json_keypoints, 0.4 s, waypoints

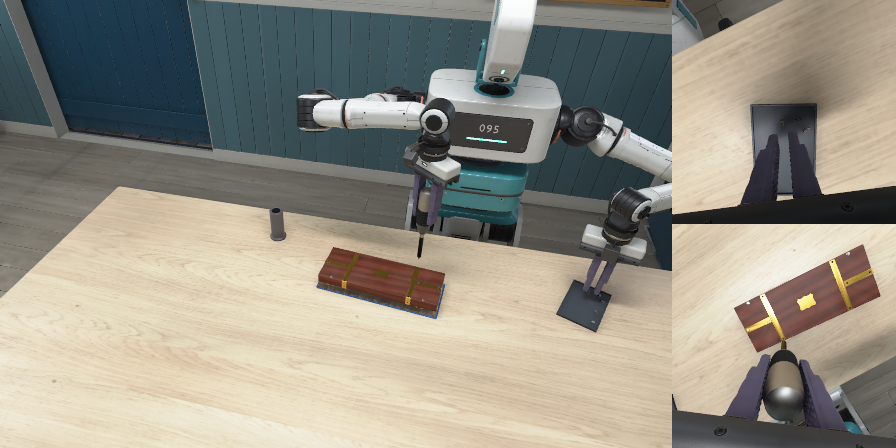R 366 -128 221, -1 1 -100, -65 -76 0, 37. L 335 311 44, 0 0 -100, 28 96 0, 13. Base. Camera 1331 -130 938, -76 -17 -62, -22 97 0
{"right": {"points": [366.5, -129.3, 340.5, 384.3, -106.3, 220.6, 347.4, -149.8, 220.4]}, "left": {"points": [335.6, 311.2, 164.3, 340.1, 327.5, 44.3, 330.7, 295.3, 44.3]}, "base": [0.0, 0.0, 0.000]}

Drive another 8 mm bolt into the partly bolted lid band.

{"right": {"points": [366.5, -129.3, 338.0, 372.3, -120.4, 218.1, 359.4, -135.7, 218.0]}, "left": {"points": [335.5, 311.3, 164.4, 340.0, 327.5, 44.4, 330.6, 295.4, 44.3]}, "base": [-0.1, 0.0, 0.000]}
